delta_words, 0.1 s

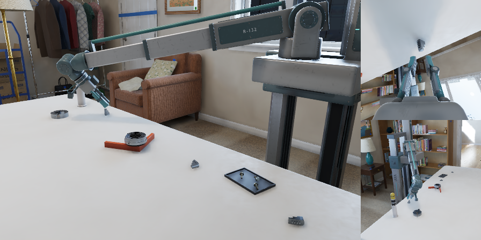R -343 342 1303, 57 79 23, -18 -16 97, 22. Base. Camera 405, 0 31 95, 100 0 0

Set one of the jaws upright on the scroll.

R right 2 away 3 tipnear 2 cw 11 tipleft 5
